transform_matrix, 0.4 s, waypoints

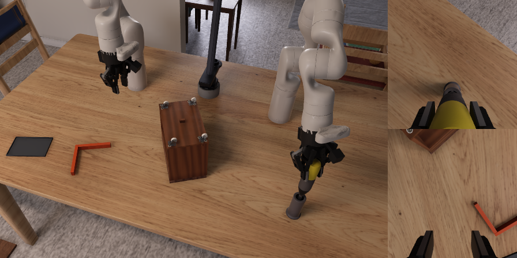R 379 -210 271, 0 0 -100, 98 -18 0, 40. L 511 445 229, 24 18 -95, 62 -78 1, 37. Camera 1150 309 967, -67 -22 -71, -32 95 1
right matrix: 0.175 0.985 -0.005 0.379 0.985 -0.175 -0.001 -0.210 -0.002 -0.004 -1.000 0.271; gripper: 0.040
left matrix: 0.743 0.625 0.240 0.511 0.598 -0.781 0.183 0.445 0.302 0.007 -0.953 0.229; gripper: 0.037

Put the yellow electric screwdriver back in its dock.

right matrix: 0.175 0.984 -0.006 0.379 0.985 -0.175 -0.001 -0.210 -0.002 -0.006 -1.000 0.271
left matrix: 0.744 0.624 0.239 0.511 0.597 -0.781 0.182 0.446 0.301 0.007 -0.954 0.200; gripper: 0.025
